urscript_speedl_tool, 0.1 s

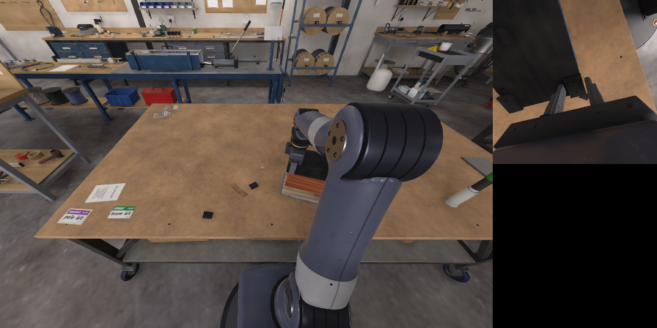R 194 501 473, 0 100 -1, -31 -1 -95, 40. Base. Head 0 45. Camera 698, 0 71 70, 100 0 0

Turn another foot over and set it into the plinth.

speedl(in_tool([0.000, 0.000, -0.020, 0.00, 0.00, 0.00]), a=5)
rq_move(163)
set_base([0.000, 0.000, 0.00])
set_head([0.00, 0.00])
